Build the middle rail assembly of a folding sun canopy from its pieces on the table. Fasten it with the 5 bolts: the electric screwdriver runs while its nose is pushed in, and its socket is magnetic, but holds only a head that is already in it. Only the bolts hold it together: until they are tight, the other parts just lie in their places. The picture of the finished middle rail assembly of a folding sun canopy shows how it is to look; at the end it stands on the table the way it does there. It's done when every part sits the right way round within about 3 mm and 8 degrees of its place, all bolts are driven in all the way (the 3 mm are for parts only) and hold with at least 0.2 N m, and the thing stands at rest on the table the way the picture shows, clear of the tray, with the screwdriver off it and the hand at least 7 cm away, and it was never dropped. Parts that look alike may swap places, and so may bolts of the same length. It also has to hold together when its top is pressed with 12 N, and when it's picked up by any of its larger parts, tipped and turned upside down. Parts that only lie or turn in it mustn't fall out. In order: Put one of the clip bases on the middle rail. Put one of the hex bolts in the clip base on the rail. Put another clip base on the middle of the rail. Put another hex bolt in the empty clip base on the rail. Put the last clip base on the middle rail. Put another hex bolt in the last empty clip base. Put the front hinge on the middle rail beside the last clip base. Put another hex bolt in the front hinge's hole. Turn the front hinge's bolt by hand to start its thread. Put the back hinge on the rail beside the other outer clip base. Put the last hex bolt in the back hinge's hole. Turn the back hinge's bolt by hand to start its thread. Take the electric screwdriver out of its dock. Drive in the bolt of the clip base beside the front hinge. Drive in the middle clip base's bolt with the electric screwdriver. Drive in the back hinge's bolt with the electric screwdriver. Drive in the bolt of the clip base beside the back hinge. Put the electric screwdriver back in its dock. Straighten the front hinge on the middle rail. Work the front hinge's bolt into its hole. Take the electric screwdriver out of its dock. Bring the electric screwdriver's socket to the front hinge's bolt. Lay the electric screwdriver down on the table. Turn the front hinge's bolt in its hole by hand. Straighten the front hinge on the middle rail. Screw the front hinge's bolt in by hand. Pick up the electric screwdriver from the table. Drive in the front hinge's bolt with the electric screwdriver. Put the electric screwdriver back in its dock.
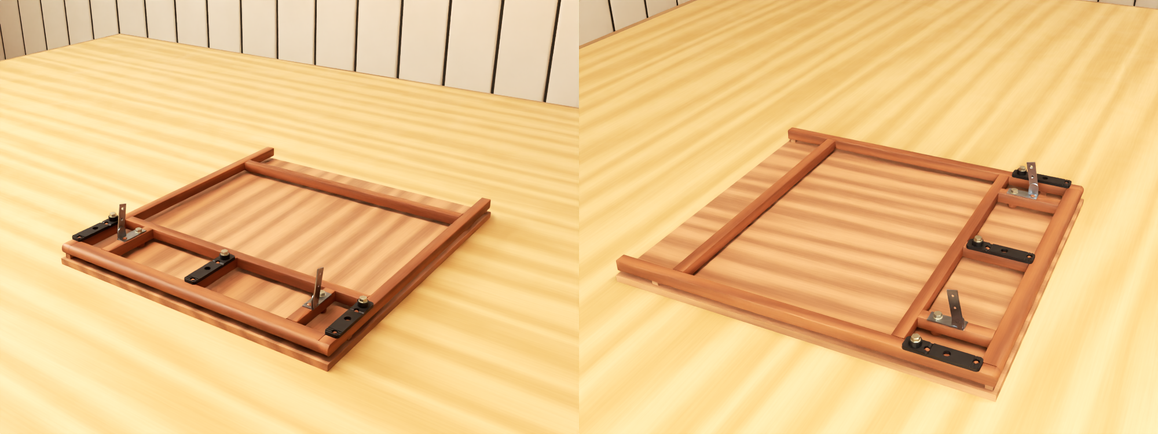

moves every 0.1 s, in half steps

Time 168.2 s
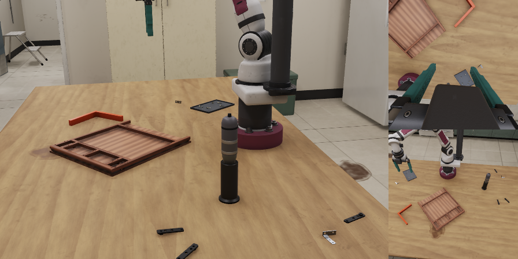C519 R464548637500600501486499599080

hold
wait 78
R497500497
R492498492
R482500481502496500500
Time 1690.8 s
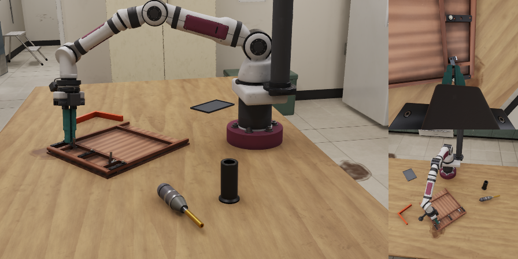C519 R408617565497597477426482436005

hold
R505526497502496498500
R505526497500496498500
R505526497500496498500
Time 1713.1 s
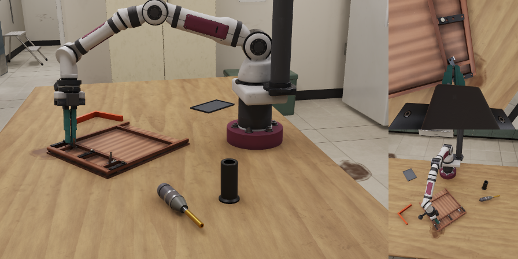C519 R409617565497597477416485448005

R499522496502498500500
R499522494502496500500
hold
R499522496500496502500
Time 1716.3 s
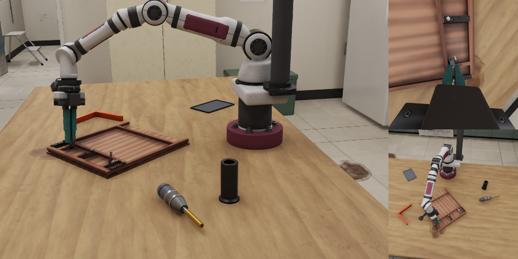C519 R409617565497597477422483439005

R501522496502496500500
hold
R501522496502496502500
hold
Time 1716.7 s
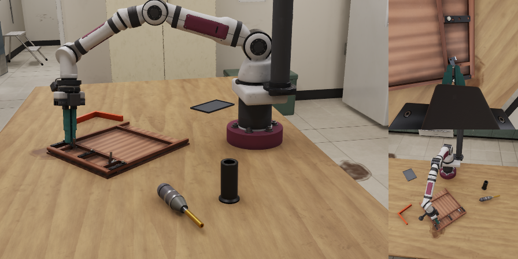C519 R409617565497597477423483438005

R501524494500496500500
R501524496500496500500
R501524496502496500500
R501524496502496502500
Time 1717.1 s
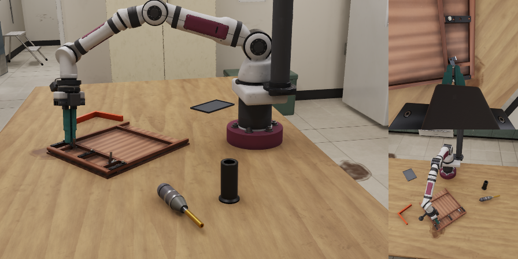C519 R409617565497597477424483437005

hold
R501524496502496500500
R501522496502496500500
hold
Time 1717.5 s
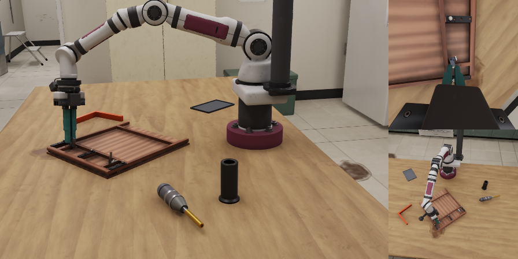C519 R409617565497597477425483436005

R501522494500496502500
hold
R501522494502496500500
R501522496502496500500
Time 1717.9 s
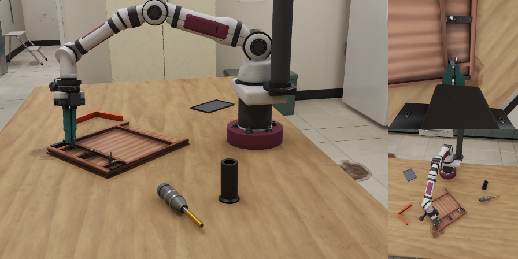C519 R409617565497597478426483435005

hold
R503522497500496500500
hold
R501522496500496500500
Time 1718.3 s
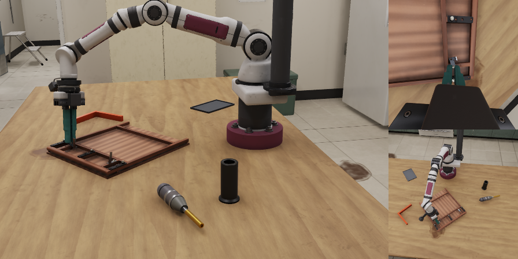C519 R409617565497597477427482434005

hold
R501522496502496502500
R501522496502496502500
hold
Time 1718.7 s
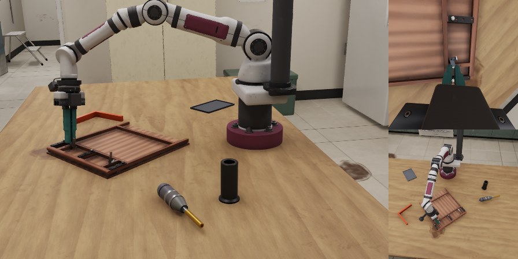C519 R409617565497597477428482433005

R501522496500496500500
hold
R501522496502496500500
hold
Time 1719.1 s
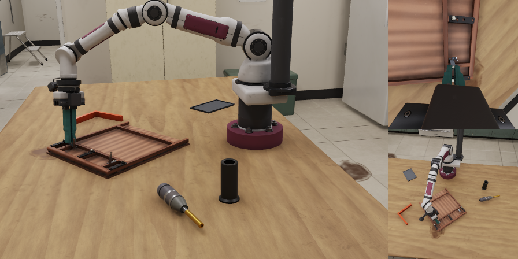C519 R409617565497597478429482432005

R501522496502496502500
hold
R501522494500496500500
R501522494500496500500
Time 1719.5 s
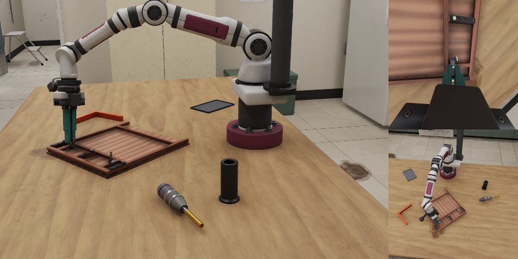C519 R409617565497597477430482431005

hold
hold
R501522496500496500500
hold
R501524496502496502500
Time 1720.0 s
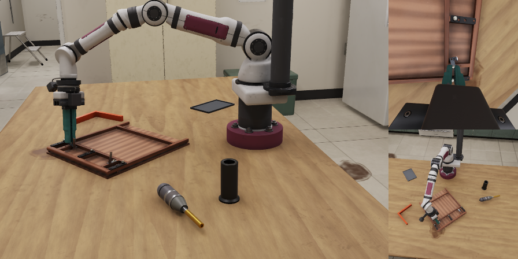C519 R409617565497597477431482430005

R501524496502496502500
hold
R501524496500496500500
hold
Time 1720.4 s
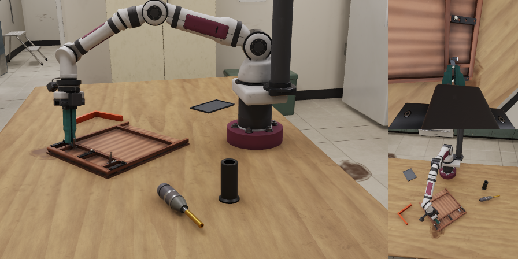C519 R408617565497597477433481429005

R501524494502496500500
hold
hold
hold
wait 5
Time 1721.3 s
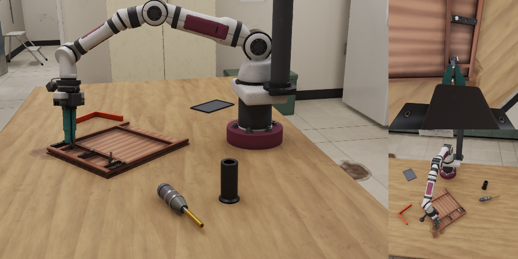C519 R408617565497597478434482428005

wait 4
R501522496500500500509
R501518496
R503510497
R502508498501520496500
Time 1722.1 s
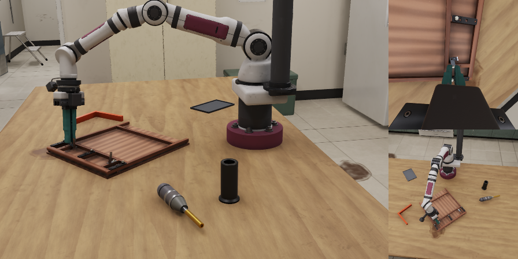C519 R408617565497597478433481428006

R504506499498550489500
R504506499499552487500
R502506498500530492500
hold
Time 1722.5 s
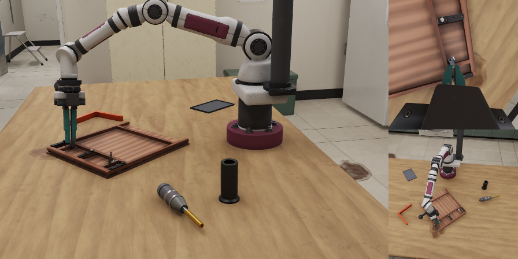C519 R409617565497598478415486450005

R502506498
hold
hold
R502506498500500500490
hold
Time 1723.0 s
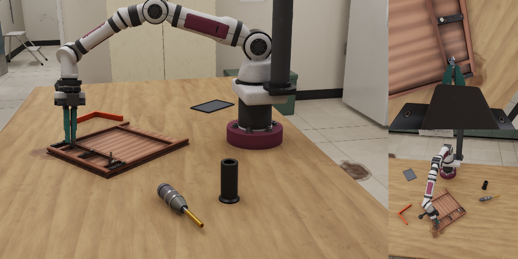C519 R409617565496597478415485450005

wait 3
R503510497
R503512497
R503516497498498498500
R503520495
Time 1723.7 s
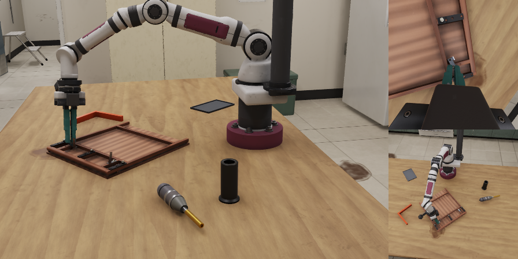C519 R409617565497597478415485450005

R501524494
R502526492
hold
R502528492500500500500
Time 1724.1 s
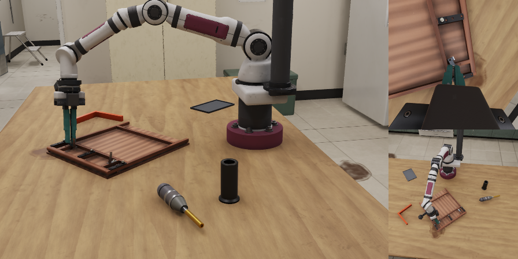C519 R409617565497597478415486449005

hold
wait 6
R502528492500498500500
hold
R501528494500496500500
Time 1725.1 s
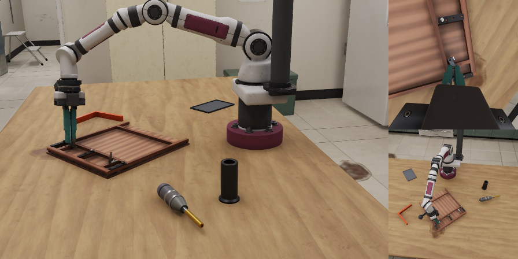C519 R409617565497597478415485449005

hold
hold
R501528494500498500500
R501528494500496500500
hold
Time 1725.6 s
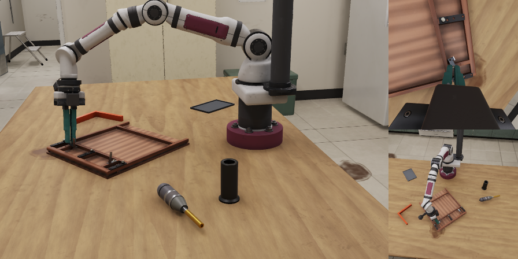C519 R409617565497597477416485447005

hold
R501528494502498500500
R501528494502496502500
hold
R501528494500496500500
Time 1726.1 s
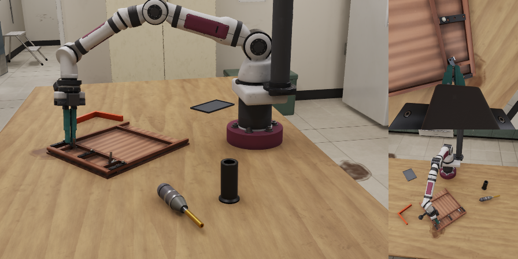C519 R409617565496597478417485446005

hold
R502526492500496500500
hold
hold
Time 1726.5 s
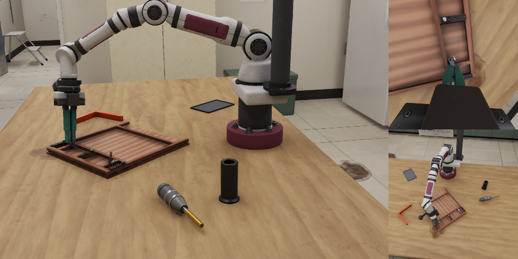C519 R409617565497597478418485445005

R502526492500496500500
hold
R501528494500496502500
R501528494500496502500
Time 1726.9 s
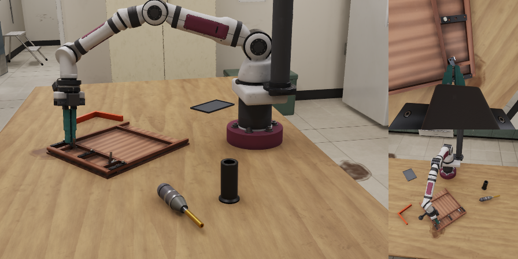C519 R409617565497597478419484444005

hold
R501528494502496500500
hold
R501528494500496500500
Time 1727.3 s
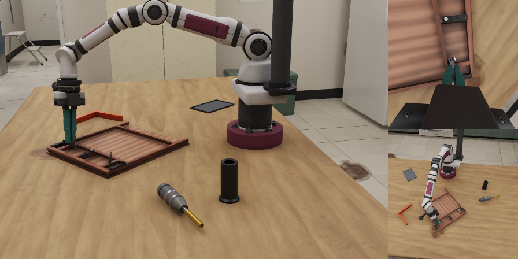C519 R409617565497597478419484443005

R501528494500496500500
hold
R501528494502496500500
hold
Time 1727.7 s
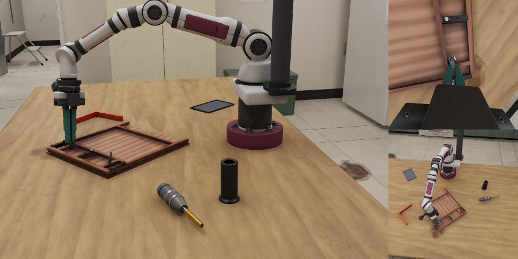C519 R409617565497597478420484442005

R501528494500496502500
R501528494500496502500
hold
R501528494502496500500
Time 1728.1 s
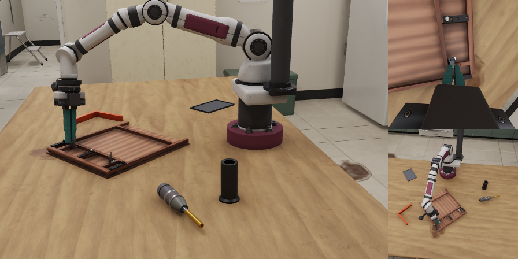C519 R409617565497597477421483441005

R503528495502494500500
hold
R504528493500496500500
R504528493500496500500
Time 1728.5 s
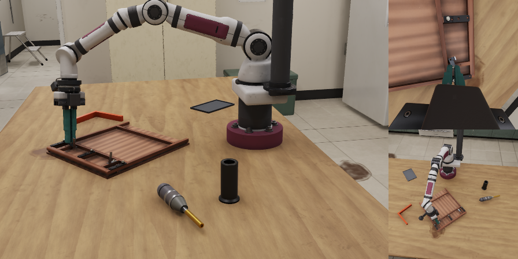C519 R409617565497597478422483440005

hold
R504528493500496500500
R504528493500496500500
R504528493500494500500
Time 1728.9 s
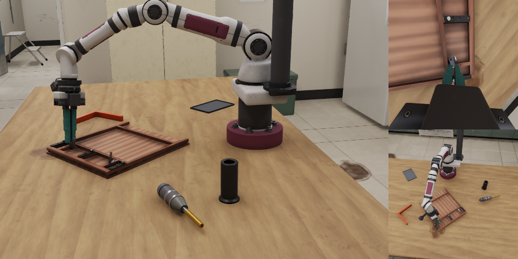C519 R409617565496597478423483439005

hold
hold
R503528495500496500500
hold
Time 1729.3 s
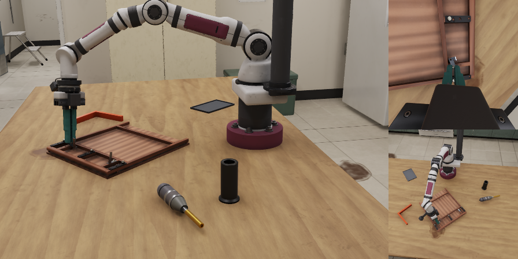C519 R409617565496597477424483437005

R503528495500496500500
R503528495502496500500
R503528495502496500500
hold
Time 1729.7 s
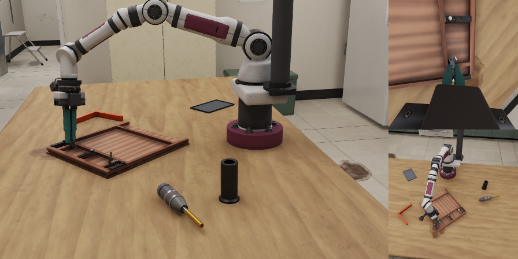C519 R409617565496597478425482436005

R501528494500496500500
R501528494500494500500
hold
hold
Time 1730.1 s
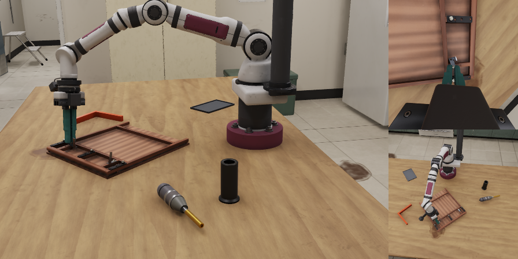C519 R409617565497597477426482435005

R501528494502496500500
hold
R501528494500496500500
R503528495500496502500
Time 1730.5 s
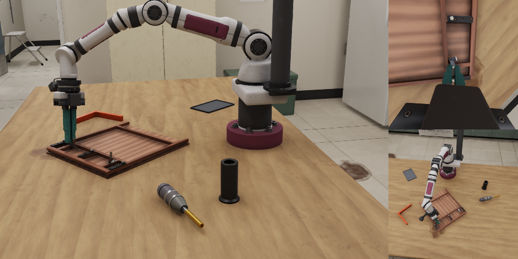C519 R409617565497597478427483434005

hold
R503528495500496500500
hold
R503528495502494500500
